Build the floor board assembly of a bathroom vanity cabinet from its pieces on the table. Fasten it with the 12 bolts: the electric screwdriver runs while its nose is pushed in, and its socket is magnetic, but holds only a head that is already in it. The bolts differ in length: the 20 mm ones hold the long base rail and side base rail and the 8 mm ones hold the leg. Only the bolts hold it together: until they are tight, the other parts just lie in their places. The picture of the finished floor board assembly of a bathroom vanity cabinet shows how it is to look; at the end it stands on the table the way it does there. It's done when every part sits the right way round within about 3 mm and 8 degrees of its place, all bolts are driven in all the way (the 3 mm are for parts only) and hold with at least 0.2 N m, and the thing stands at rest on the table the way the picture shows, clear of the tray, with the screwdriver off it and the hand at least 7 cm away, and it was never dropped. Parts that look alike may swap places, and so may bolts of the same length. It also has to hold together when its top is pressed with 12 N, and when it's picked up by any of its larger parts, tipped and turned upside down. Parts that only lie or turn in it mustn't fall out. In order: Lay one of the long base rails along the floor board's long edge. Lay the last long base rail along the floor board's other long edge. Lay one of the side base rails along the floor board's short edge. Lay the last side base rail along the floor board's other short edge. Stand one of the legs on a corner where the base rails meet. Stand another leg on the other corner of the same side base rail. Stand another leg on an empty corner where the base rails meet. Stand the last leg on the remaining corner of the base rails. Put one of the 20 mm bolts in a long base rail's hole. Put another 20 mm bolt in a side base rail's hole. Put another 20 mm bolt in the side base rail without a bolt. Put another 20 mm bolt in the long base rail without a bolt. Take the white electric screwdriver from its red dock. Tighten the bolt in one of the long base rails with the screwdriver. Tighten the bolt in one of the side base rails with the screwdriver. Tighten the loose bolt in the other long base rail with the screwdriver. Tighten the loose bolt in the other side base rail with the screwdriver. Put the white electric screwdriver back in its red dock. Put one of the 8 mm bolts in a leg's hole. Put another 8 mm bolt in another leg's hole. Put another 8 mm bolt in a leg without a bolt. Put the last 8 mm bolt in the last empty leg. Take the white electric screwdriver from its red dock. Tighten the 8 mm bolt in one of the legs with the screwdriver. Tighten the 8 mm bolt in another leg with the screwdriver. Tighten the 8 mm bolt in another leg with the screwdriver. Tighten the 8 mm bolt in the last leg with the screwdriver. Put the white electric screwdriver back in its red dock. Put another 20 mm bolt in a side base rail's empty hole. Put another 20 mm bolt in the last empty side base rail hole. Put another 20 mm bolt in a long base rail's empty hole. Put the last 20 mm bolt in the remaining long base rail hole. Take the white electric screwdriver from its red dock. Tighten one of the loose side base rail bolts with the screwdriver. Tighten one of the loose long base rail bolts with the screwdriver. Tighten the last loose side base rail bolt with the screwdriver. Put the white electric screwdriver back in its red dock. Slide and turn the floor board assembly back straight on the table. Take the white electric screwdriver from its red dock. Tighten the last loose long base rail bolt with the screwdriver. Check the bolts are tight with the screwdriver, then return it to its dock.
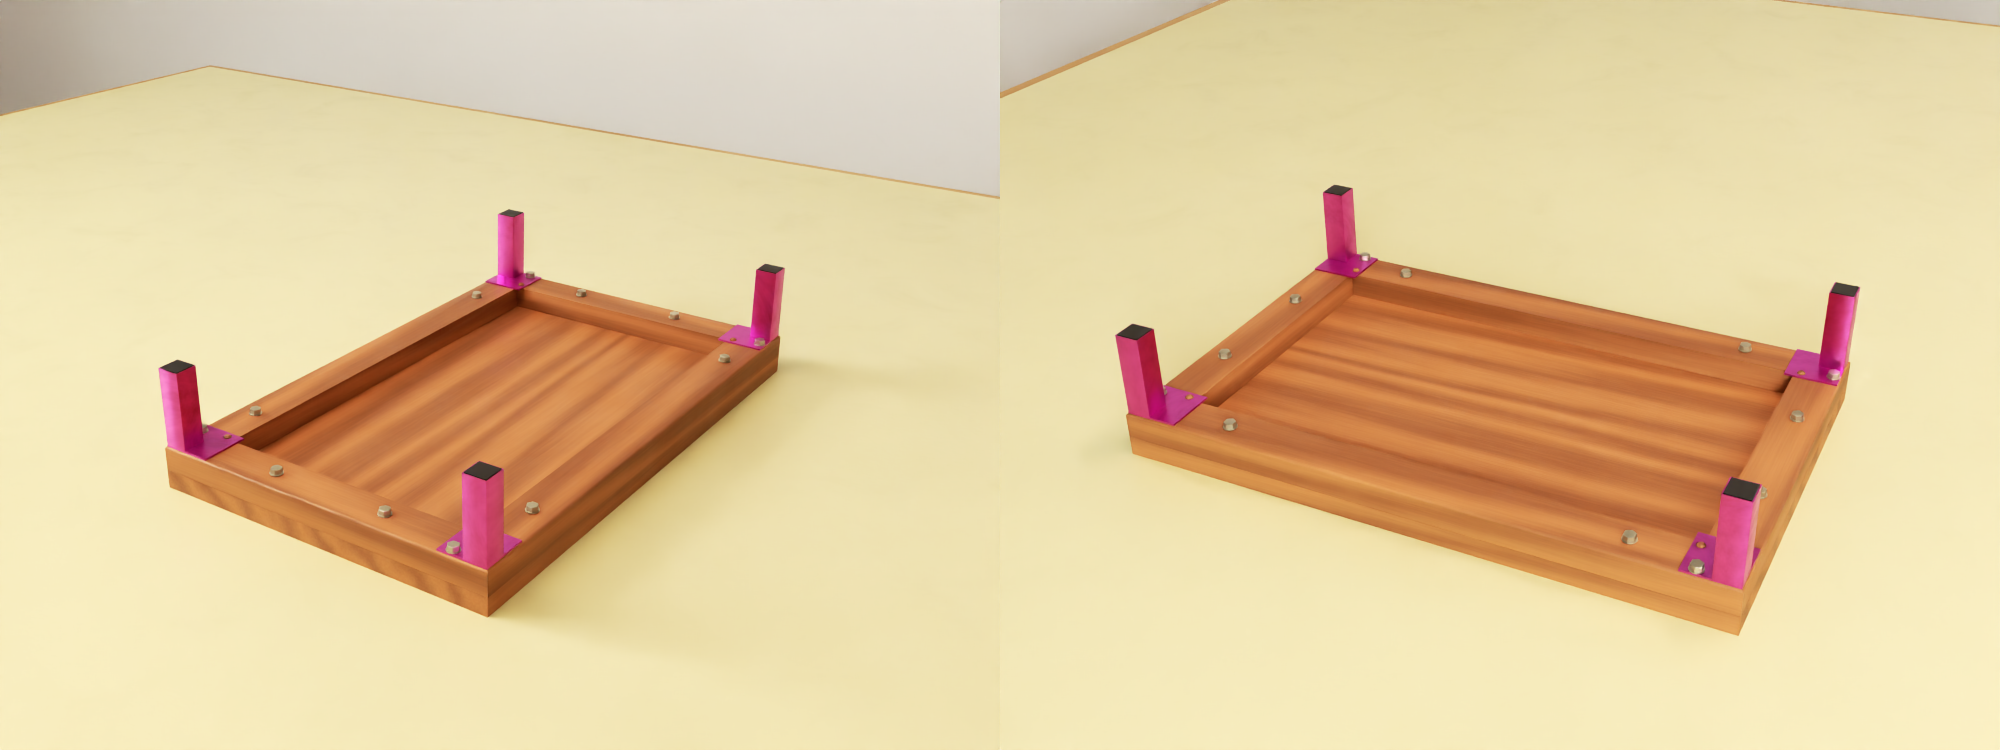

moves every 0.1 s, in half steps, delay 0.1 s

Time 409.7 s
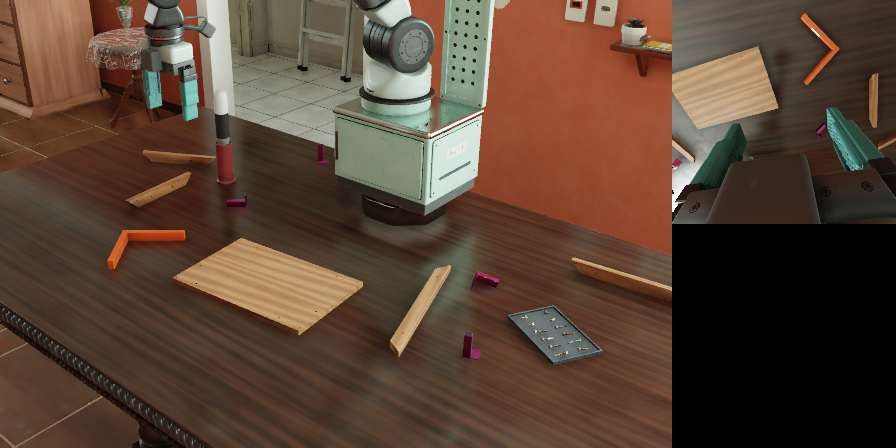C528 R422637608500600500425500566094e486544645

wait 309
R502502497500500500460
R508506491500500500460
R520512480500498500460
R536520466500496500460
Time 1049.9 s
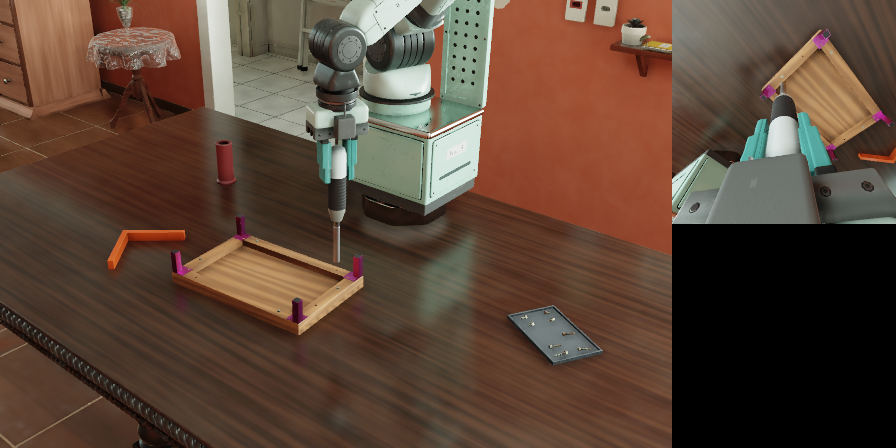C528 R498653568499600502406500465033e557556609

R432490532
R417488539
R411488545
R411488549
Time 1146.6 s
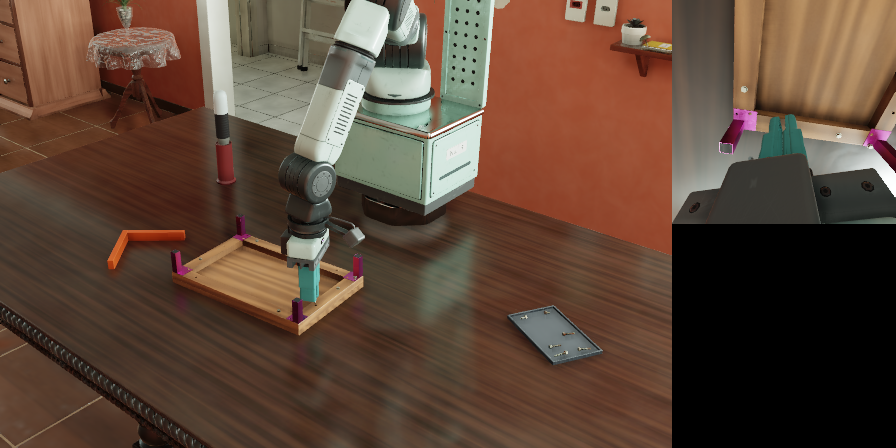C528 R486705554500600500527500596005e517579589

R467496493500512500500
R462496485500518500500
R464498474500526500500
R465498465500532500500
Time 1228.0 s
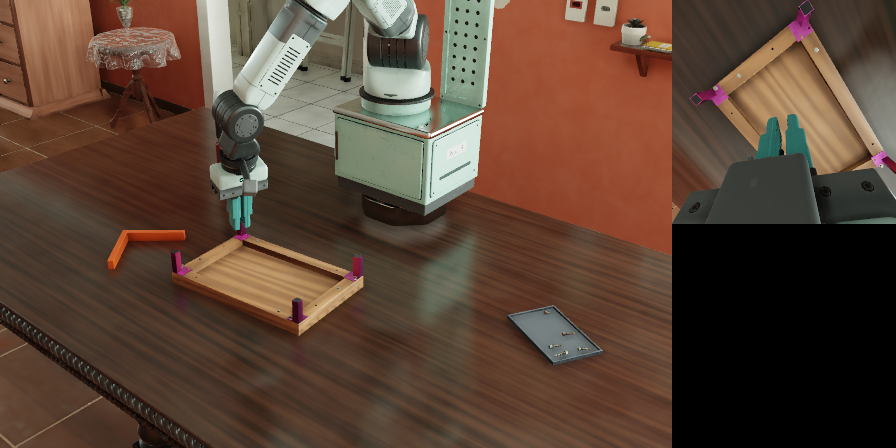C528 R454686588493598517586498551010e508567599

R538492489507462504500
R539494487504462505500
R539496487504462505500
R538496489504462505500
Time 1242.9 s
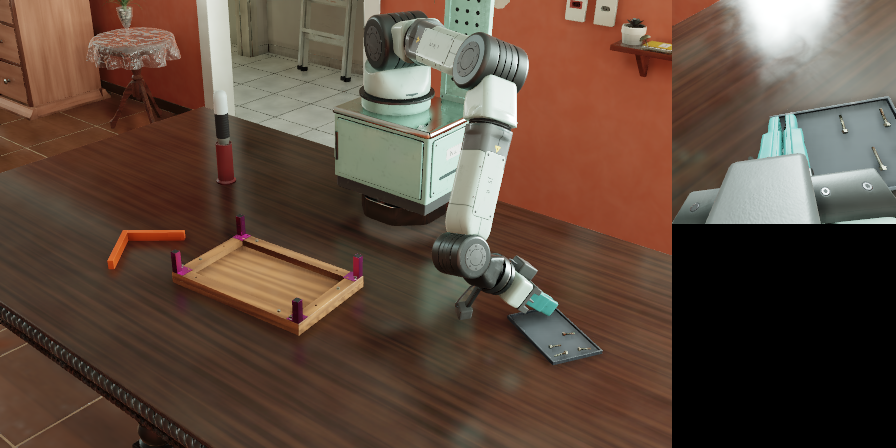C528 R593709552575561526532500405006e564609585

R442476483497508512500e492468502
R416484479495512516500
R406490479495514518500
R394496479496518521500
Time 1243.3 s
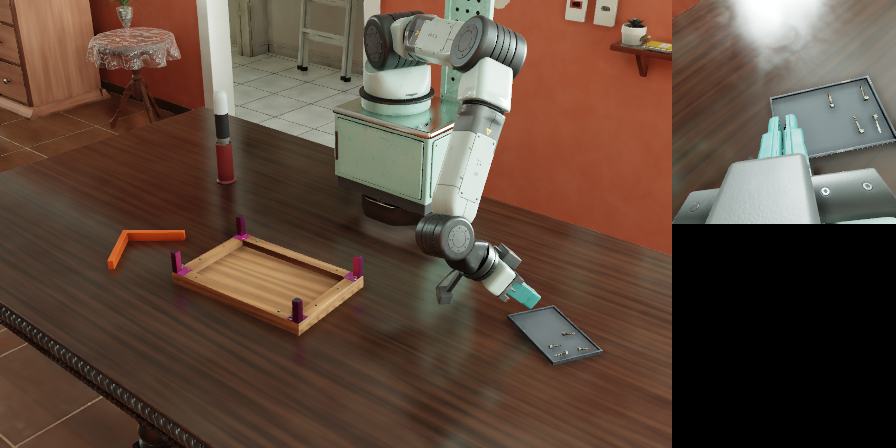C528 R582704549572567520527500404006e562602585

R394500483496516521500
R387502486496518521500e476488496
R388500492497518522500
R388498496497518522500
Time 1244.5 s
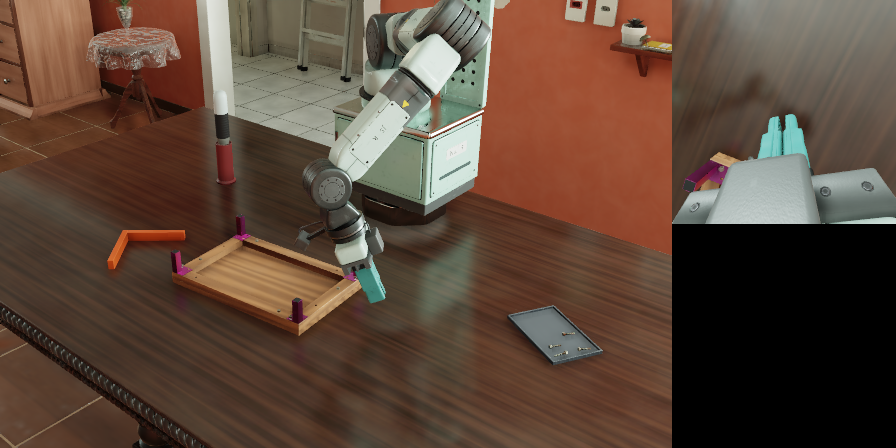C528 R514703551536593496489500401006e546594583

R398498543505518525500
R403496546505518525500e488506497
R405496555506518523500
R403496561506518523504
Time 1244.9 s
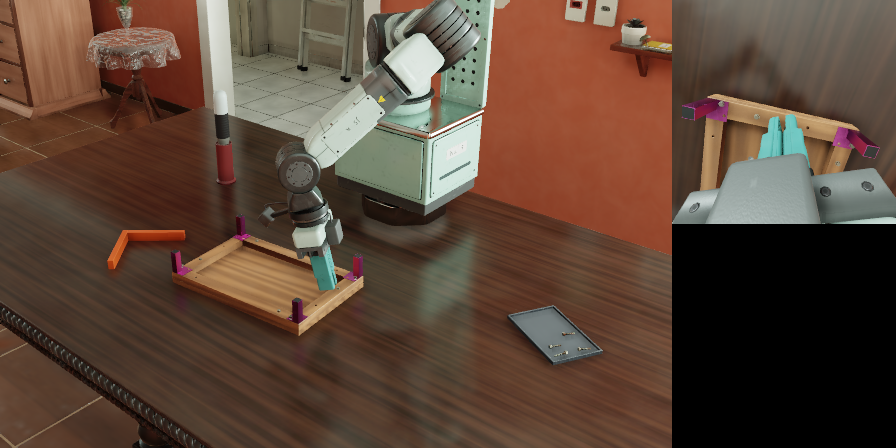C528 R492702560519598496476500403006e542595582

R407496566508520524500e483512496
R412496569508520524500
R414496573509520523500
R416496577512518522500e480520494
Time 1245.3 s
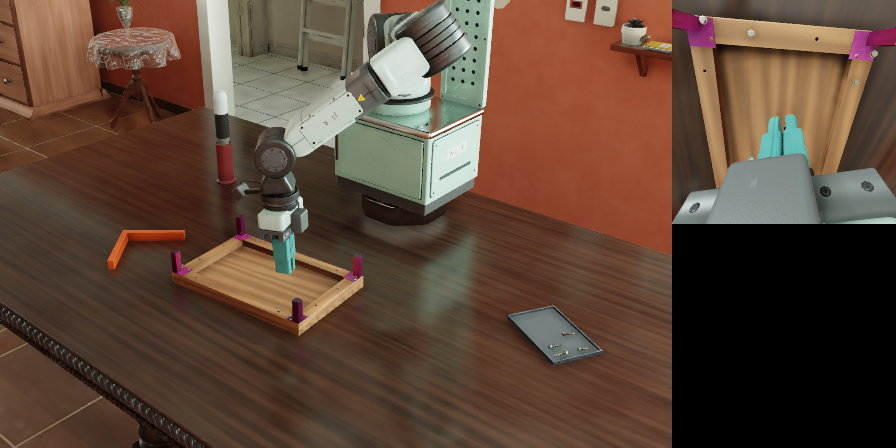C528 R472701574502600499463500407006e538597581

R420494582512518522500
R425494585512520522500
R433494585512520522500e483526494
R442502577511516519500
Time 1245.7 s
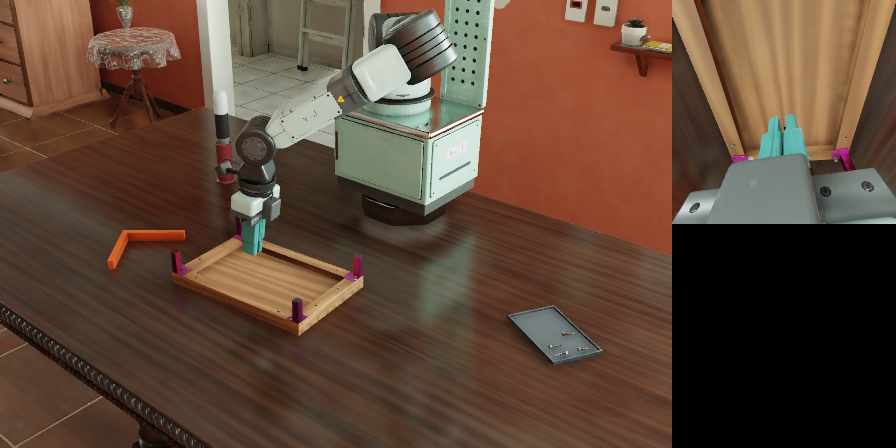C528 R456700591487599508451500413006e533600580

R454510563509512515500
R469520544508508510500
R481524526504504505500
R491524513
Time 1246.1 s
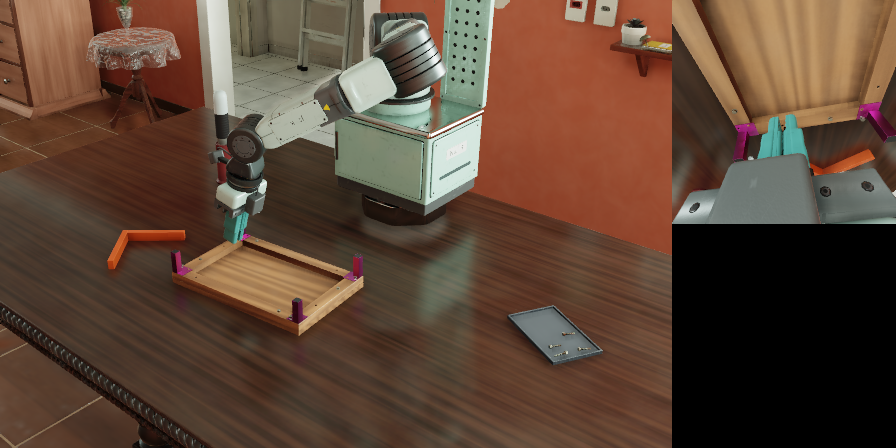C528 R446702604477596516442500418006e529606579

R497516505
R499508502
hold
hold
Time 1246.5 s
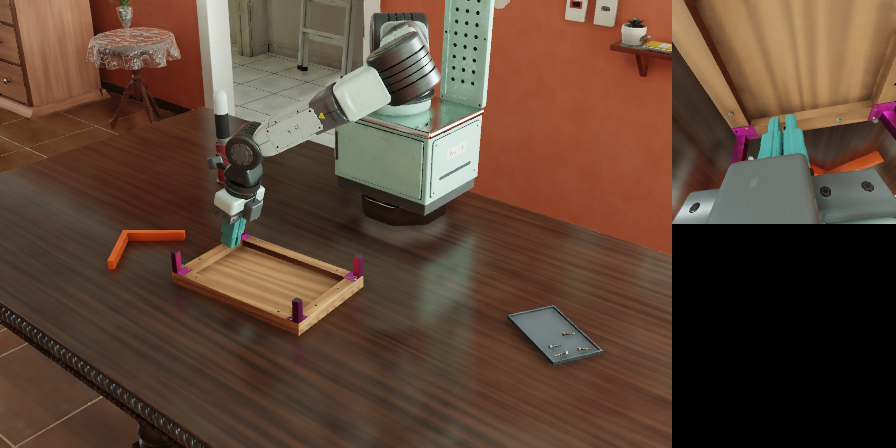C528 R445705606477596517442500419006e527608579

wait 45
R496502502
R495502504e498510499
R495502504
R496502502500502500500
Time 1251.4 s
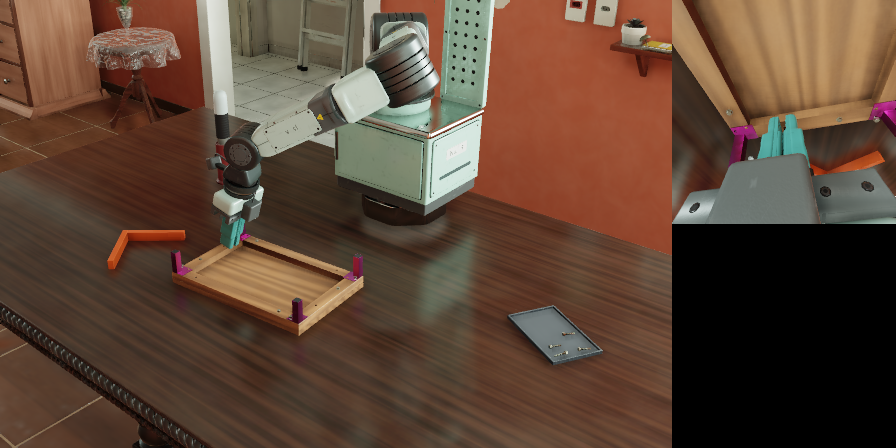C528 R444706606477596517442500419006e526609579

R495502504
R495502504
R495502504
R497502505
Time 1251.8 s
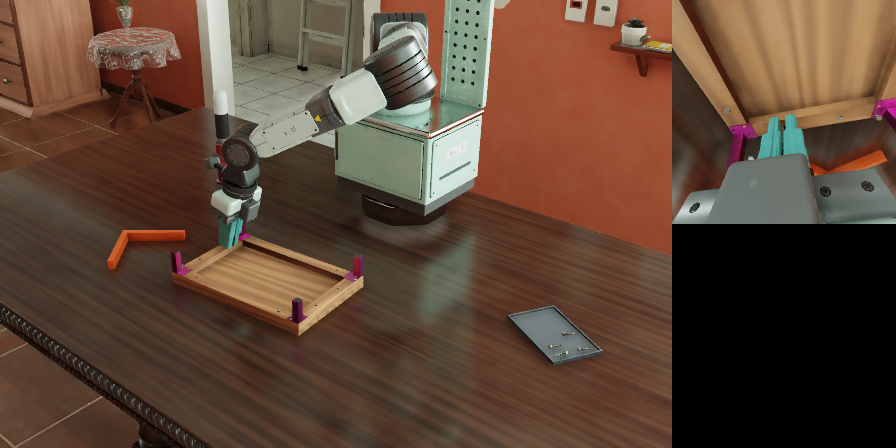C528 R443706607477596517441500419006e525610579

R498502503
hold
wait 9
R499498502
hold
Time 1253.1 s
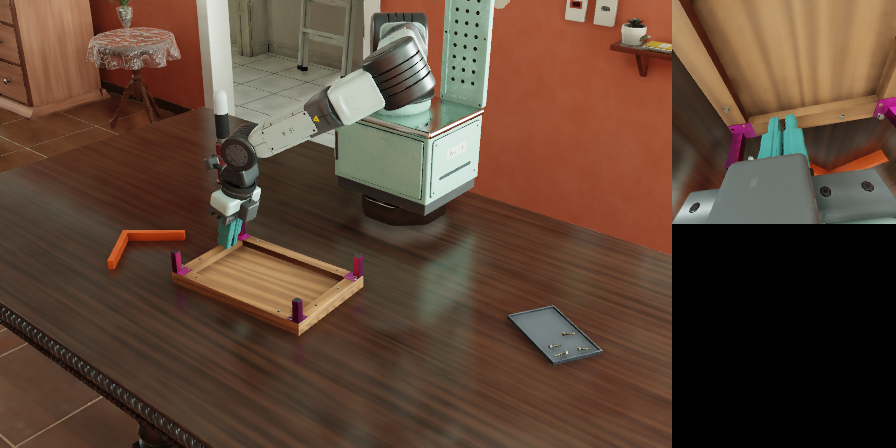C528 R443706608477596517441500419006e525610579

hold
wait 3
Re491482503
hold
hold
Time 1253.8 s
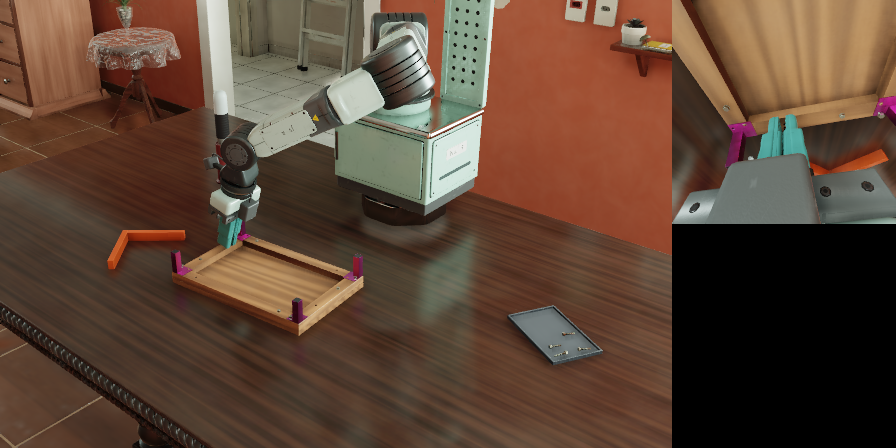C528 R443706608477596517441500419006e524609579

hold
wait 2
R500500500500502500500
R501500498502504501500
hold
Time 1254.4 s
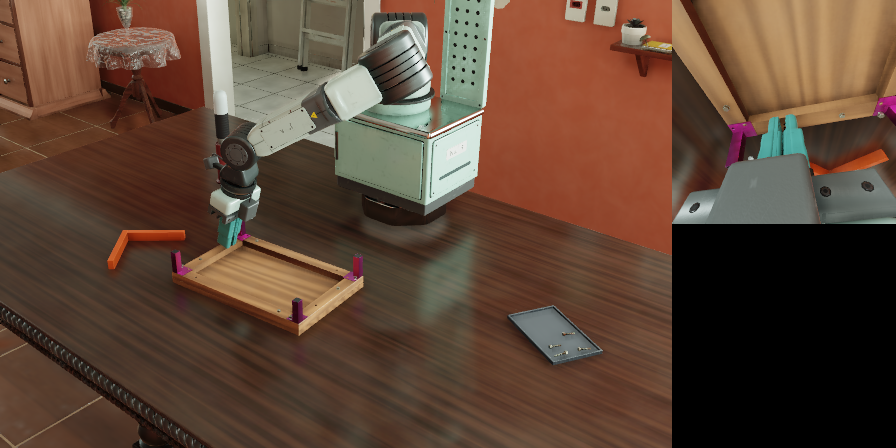C528 R443706608477596517441500419006e523608579

hold
hold
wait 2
Re491484503
hold
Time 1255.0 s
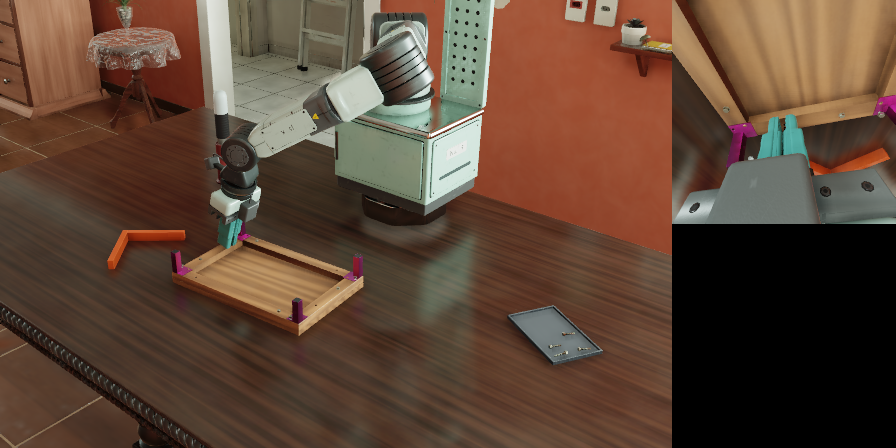C528 R443706608476596518440500420006e524608579

hold
hold
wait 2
R499500502500498500500
R499500502500496500500
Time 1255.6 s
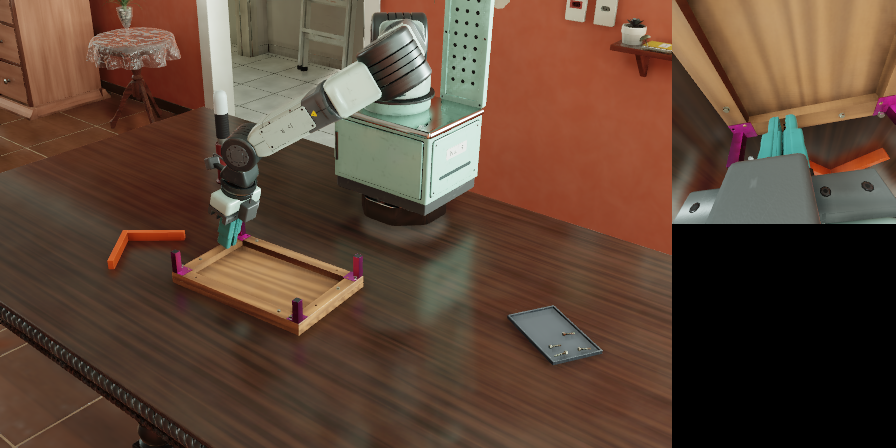C528 R443706608476596518440500420006e523606580

R501500503498494499500
R502500501498494499500
hold
R500500500
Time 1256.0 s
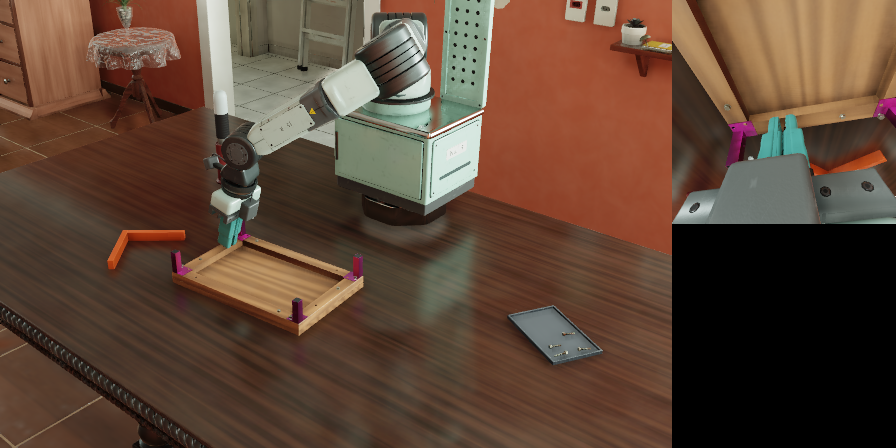C528 R443706608476596516443500418006e522605580

hold
hold
Re481472507
hold
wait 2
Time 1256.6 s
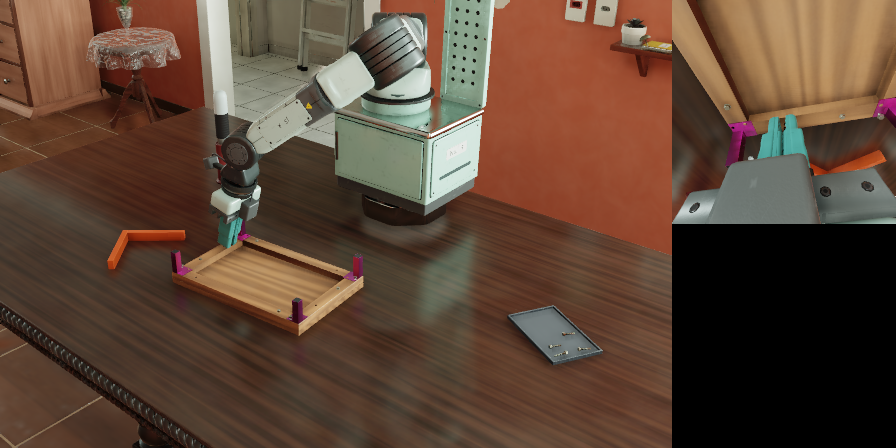C528 R443706608476596516443500418006e520602581

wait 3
R500500500500502500500
R500500500500504500500
R499500497500506500500
R499500497500506500500
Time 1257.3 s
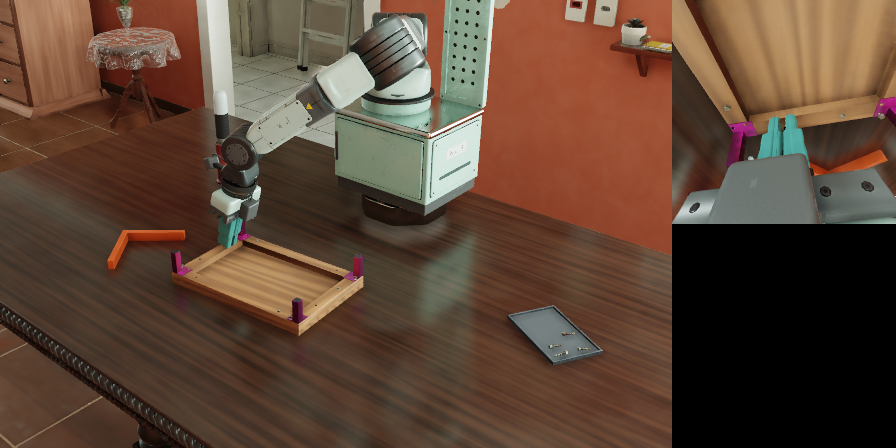C528 R443706608476596517442500419006e520602581

hold
hold
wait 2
Re484478506
hold
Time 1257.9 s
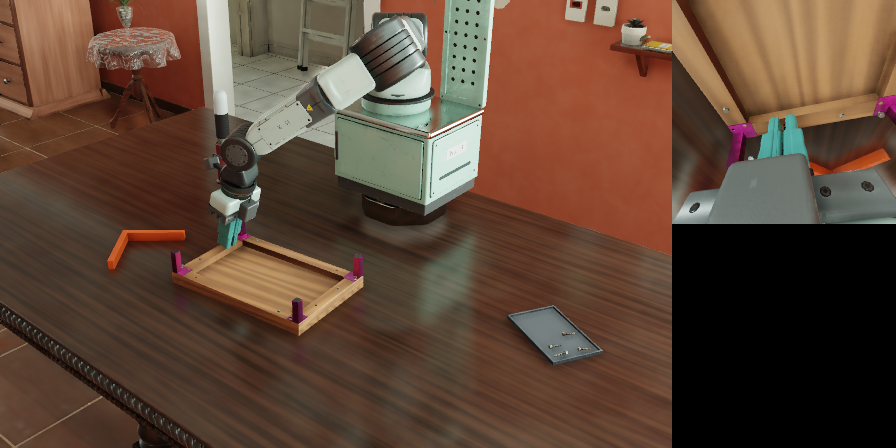C528 R443706608477596517440500420006e520602581

hold
hold
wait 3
R500502500
hold
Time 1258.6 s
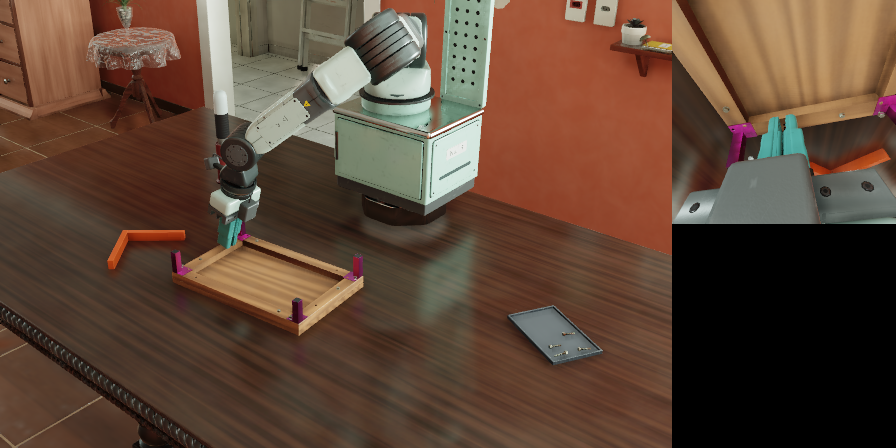C528 R443706608477596517440500420006e518599581

hold
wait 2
R500502500
hold
hold
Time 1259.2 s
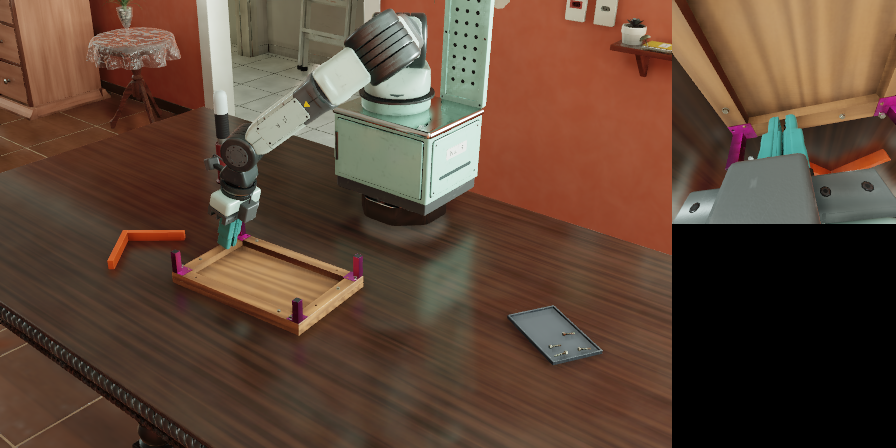C528 R443707608477596517440500420006e518600581

hold
hold
R500502500
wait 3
R500502500
hold
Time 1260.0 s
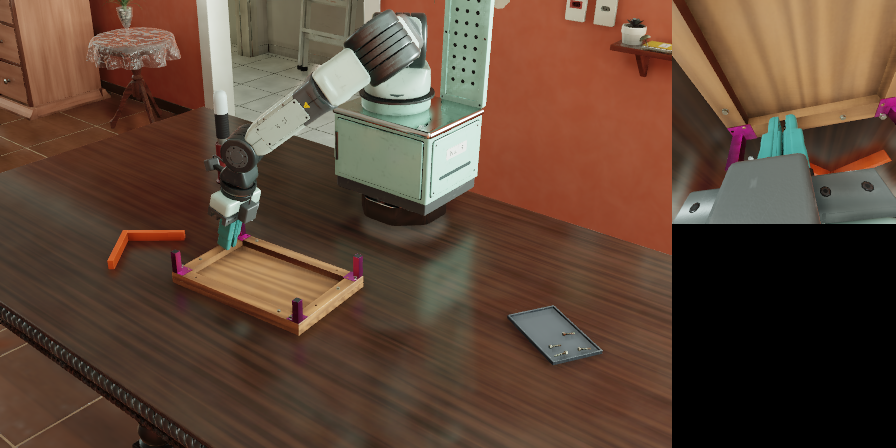C528 R443707608477596517440500420006e518600581

R500502500
R500502500
hold
hold
hold
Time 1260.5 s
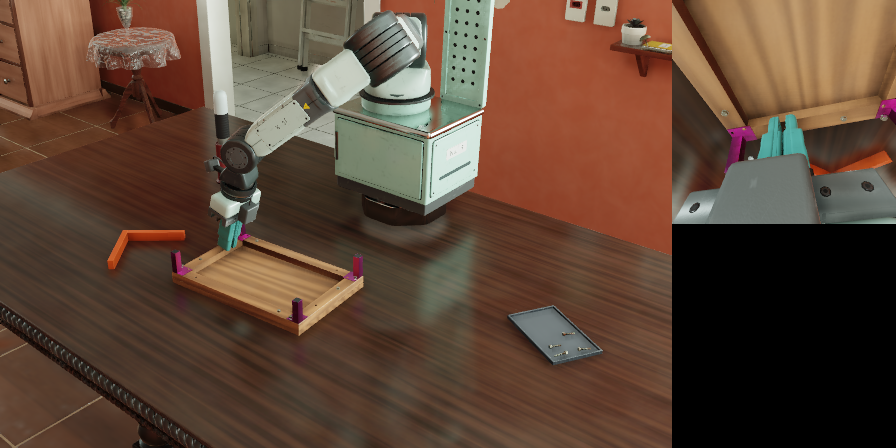C528 R443707608477596517440500420006e518600581

hold
R500500500500500500514
R500500500500500500505
hold
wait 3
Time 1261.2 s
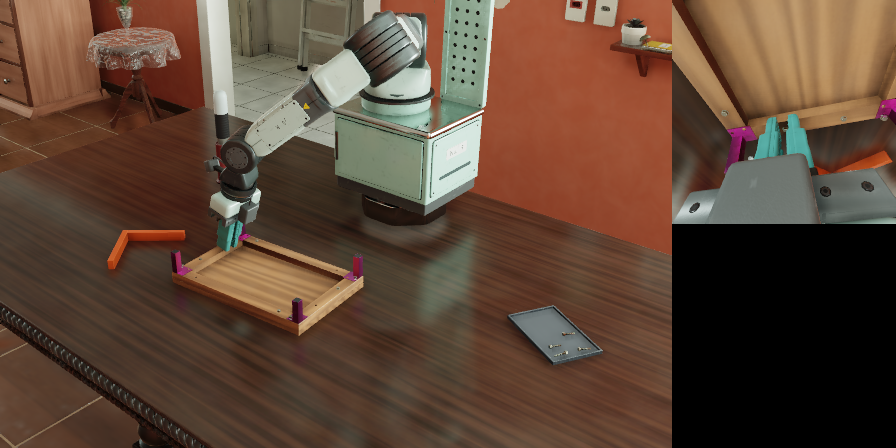C528 R443707608477596517440500420011e517600581

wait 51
R500500500496494495500
R500500500494488491500
R502500501491482485500
R502500501489478481500
R502498501488476478500
